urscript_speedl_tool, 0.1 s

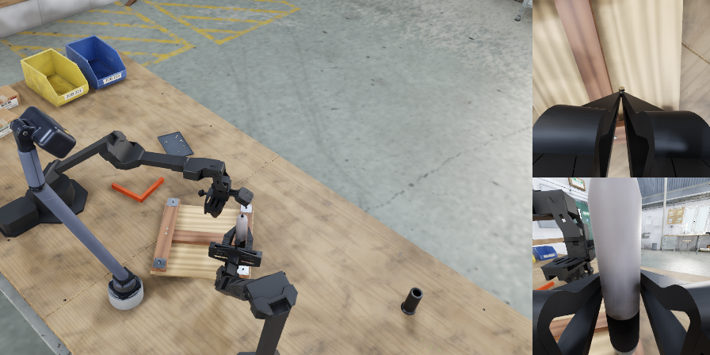R 46 1149 978, 18 0 98, 98 -2 -18, 32. L -37 1252 1121, -1 100 0, 27 0 96, 2. Camera 1339, 7 69 72, 99 -10 0

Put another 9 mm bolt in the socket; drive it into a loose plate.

speedl(in_tool([0.000, 0.000, 0.000, 0.00, 0.00, 0.00]), a=5) # right
rq_move(172) # right
speedl(in_tool([-0.029, -0.130, 0.053, 0.00, -0.04, -0.11]), a=5) # left
rq_move(255) # left
